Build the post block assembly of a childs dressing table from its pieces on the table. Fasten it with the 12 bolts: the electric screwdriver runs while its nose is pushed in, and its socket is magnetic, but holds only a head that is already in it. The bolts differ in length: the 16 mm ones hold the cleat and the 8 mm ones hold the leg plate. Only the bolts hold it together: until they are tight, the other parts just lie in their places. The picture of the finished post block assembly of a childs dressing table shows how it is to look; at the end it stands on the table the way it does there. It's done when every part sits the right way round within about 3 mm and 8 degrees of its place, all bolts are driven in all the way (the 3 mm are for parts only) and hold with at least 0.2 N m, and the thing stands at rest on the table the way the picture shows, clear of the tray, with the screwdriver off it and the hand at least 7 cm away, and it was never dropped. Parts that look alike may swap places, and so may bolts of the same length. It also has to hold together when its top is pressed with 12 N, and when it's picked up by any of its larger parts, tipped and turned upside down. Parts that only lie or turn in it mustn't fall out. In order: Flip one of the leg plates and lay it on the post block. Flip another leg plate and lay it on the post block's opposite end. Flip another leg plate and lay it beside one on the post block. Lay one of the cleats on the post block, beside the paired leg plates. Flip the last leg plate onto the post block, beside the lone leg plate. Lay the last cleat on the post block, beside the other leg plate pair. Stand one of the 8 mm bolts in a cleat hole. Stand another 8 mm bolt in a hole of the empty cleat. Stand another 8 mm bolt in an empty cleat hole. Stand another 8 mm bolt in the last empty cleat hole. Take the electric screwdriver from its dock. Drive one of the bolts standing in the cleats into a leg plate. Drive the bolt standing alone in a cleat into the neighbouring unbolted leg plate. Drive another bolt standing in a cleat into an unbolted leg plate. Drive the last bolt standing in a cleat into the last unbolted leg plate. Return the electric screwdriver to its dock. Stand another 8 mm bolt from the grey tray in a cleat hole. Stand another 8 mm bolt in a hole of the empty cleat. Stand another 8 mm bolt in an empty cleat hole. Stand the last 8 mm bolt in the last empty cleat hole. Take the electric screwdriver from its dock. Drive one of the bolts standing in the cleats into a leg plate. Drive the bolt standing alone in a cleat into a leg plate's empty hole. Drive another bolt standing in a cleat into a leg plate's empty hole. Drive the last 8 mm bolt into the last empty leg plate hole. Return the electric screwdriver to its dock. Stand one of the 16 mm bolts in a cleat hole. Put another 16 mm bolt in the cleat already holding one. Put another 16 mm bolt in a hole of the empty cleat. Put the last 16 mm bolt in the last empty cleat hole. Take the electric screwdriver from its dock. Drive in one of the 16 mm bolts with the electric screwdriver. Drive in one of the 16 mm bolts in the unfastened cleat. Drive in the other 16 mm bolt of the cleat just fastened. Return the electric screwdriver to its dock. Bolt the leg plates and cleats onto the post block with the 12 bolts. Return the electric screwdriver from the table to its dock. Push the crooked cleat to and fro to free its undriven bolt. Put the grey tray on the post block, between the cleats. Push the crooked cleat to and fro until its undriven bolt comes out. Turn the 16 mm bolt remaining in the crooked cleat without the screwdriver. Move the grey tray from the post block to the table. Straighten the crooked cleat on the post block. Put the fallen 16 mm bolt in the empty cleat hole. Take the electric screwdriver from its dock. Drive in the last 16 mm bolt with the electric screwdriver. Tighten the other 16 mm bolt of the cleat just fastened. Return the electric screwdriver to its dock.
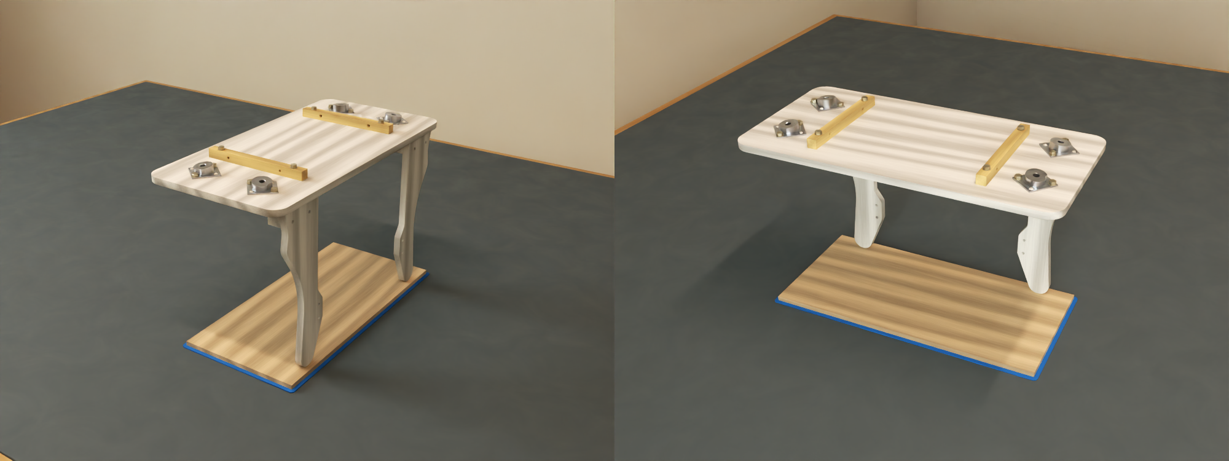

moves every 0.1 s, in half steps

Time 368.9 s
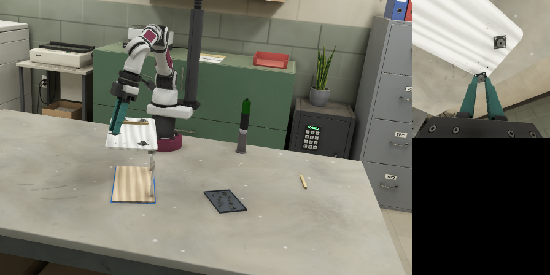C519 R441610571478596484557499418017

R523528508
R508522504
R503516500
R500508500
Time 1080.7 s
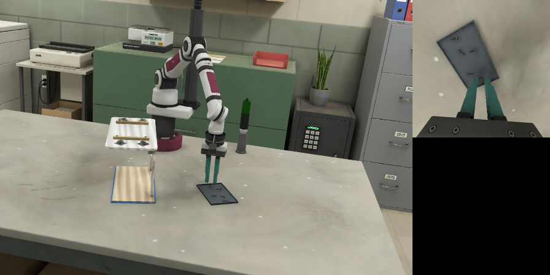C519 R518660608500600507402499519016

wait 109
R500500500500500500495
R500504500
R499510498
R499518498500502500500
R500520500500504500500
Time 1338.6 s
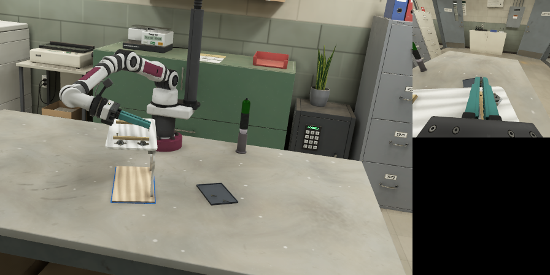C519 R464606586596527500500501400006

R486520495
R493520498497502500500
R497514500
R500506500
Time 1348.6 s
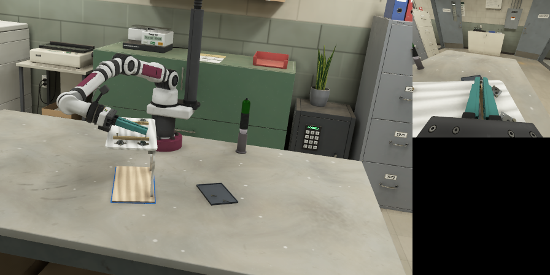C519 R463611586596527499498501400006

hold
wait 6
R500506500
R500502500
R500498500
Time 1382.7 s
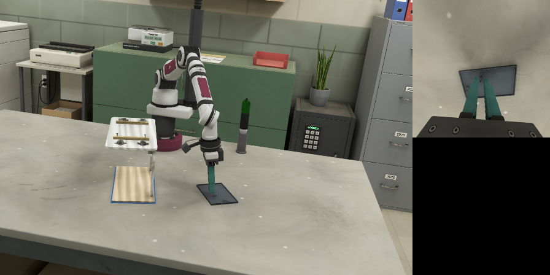C519 R518660591512599502486499599011

R499516498
R500518497
R500518497
R500516500
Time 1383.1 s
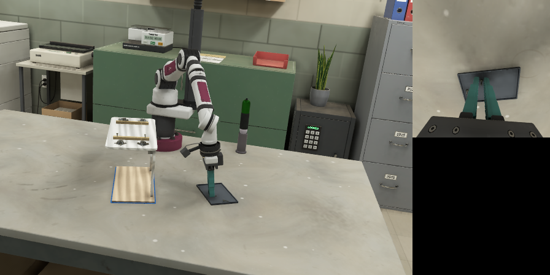C519 R518664591513599503486499599011

R500510500
R500504500
R499502498
R499502498500500500489
hold
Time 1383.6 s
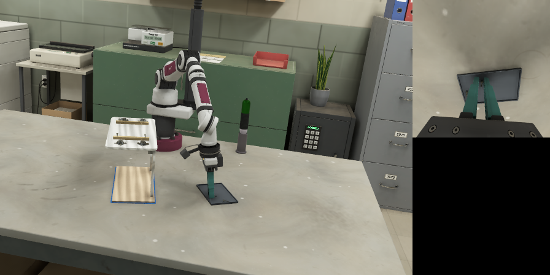C519 R518665591513599503486499599011

hold
hold
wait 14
R500500503
R500494503
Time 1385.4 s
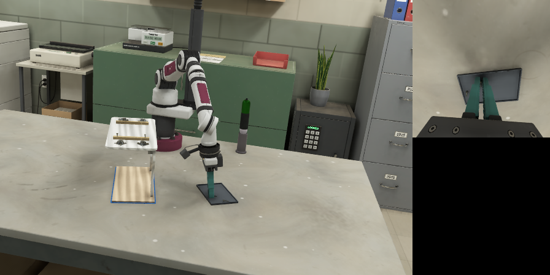C519 R518665591513599503486499599006

R498486504501500502500
R493480510504498505500
R484476522507498510500
R472474536512496516500
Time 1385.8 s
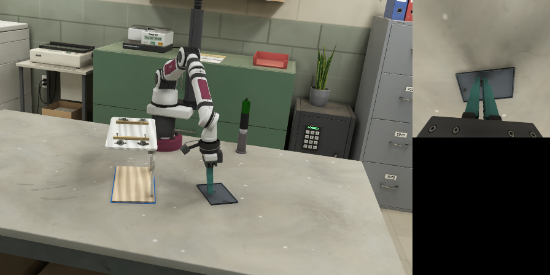C519 R516661593509599505485497599006

R461472549517496522500
R451470559520494527500
R446466562520494530500
R442458563518494534500
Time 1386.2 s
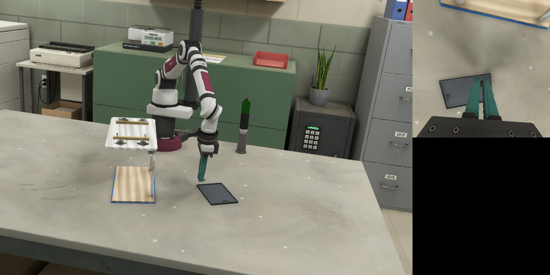C519 R507654604492598516484483597006

R442450560517496537500
R441446558516498538500
R442442553511498539500
R446436548509498538500
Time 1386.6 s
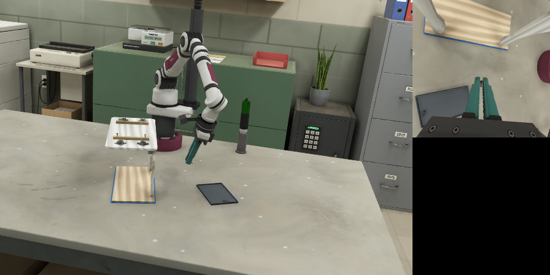C519 R494643616467592523487472595006

R448430544506498538500
R448428541504500539500
R447428537501502539500
R448430531497504540500
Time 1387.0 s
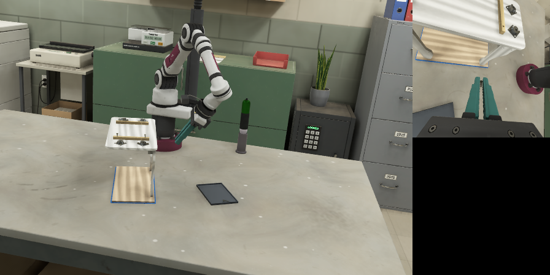C519 R483629624445580524495468595006

R451432524494506539500
R455436521494508539500
R458440517493508538500
R457446509492510536500
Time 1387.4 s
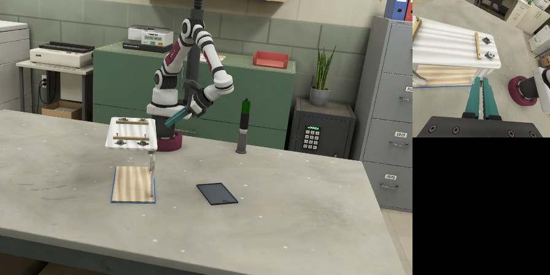C519 R474615628427565522507474596006

R458452504489512536500
R461460501489514536500
R463466500489514536500
R463474497489514533500
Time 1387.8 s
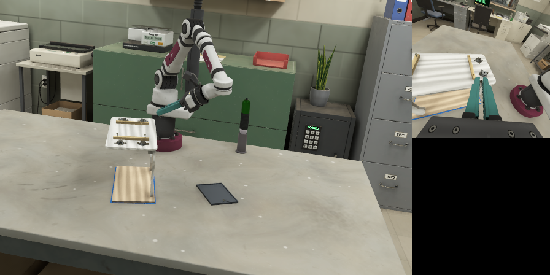C519 R466606628416548525521486597006

R464480495489516533500
R466488491488516531500
R469498488489514528500
R476510491491510522500
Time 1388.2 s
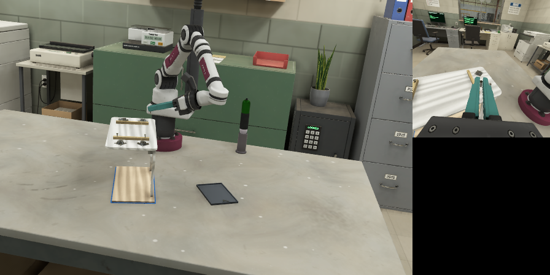C519 R459603627411533531532498595006

R482520493492508516500
R489524496494504509500
R496522498498502504500
R497516500
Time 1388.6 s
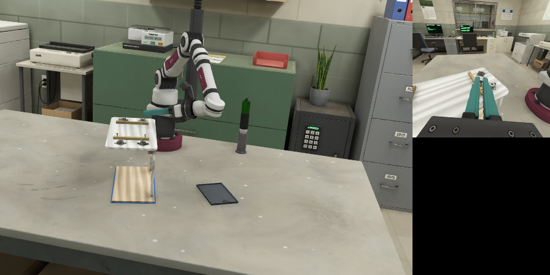C519 R456608626410525534537507593006

R500510500
hold
hold
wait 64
R498502501
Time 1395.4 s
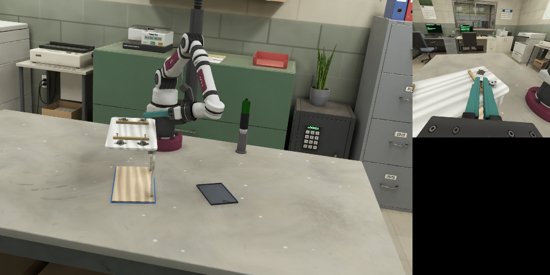C519 R456609625410526535537507593006

R497506502
R496508505
R498508504
R500506503
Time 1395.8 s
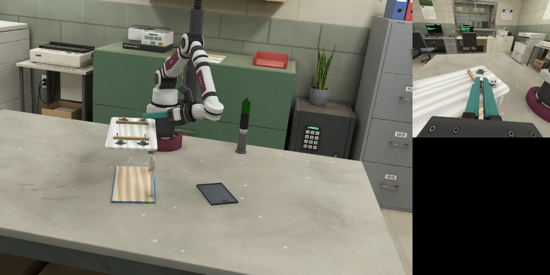C519 R455610626410525534537507593006

R498506501
hold
R500504500
hold
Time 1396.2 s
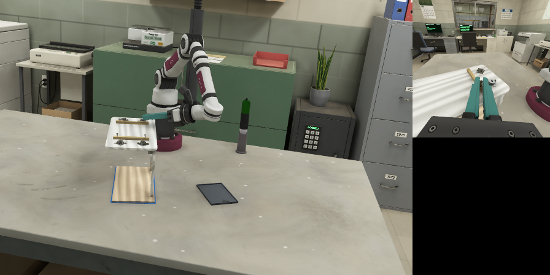C519 R455611626410526535537507593006

hold
hold
hold
hold
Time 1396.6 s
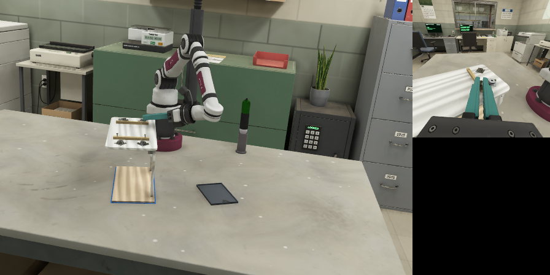C519 R455612626410526534537507593006

hold
hold
hold
hold
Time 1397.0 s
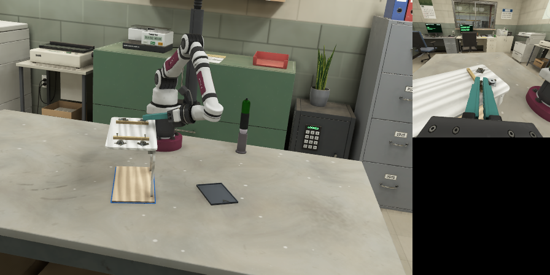C519 R455612626410526534537507593006

hold
hold
R500502500
R500504500
R500506500
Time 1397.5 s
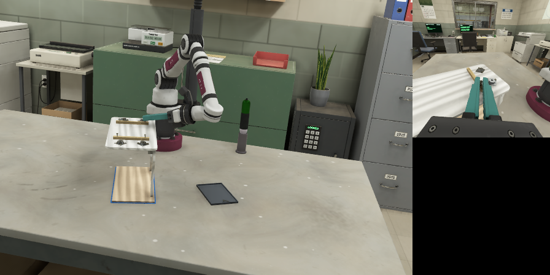C519 R455612626410526534537506593006

R502506499
hold
R500502500500500500514
R498500501500500500507
